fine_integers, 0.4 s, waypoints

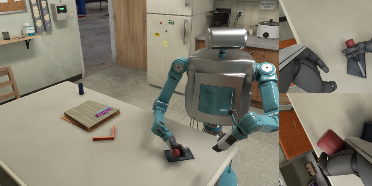R 496 -91 85, 19 96 19, 42 10 -90, 0, tips 34 65 102, 20 39 66, 6 39 65. L 510 35 178, -66 -34 -68, -74 44 50, 14, tips 15 -26 124, 15 -68 125, 7 -44 74. Base. Camera 1505 21 899, -85 -32 -43, -34 94 -3
49639,-9143,8536,-13864,-1465,-4970,0,3428,6484,10208,2029,3946,6559,555,3946,6473,51046,3478,17834,13329,-18950,-1420,1439,1503,-2624,12432,1511,-6768,12489,650,-4357,7400,0,0,0

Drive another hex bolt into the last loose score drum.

49543,-9113,8837,-13932,-1459,-5086,0,3458,6602,10157,2157,4851,5760,590,4740,5757,51026,3463,17869,13322,-18953,-1380,1424,1523,-2665,12433,1523,-6661,12487,648,-4358,7411,-15,-44,-4
